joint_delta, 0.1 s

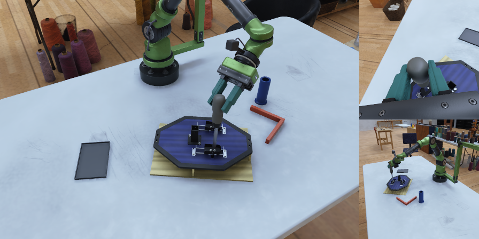R joints -21 30 -13 85 -75 78 -99, 522 -73 242, 27 -77 -58, -94 -33 0, 34. Camera 1015 -469 768, -64 36 -68, 49 87 -1

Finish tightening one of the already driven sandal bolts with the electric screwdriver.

R506486497507500496492466
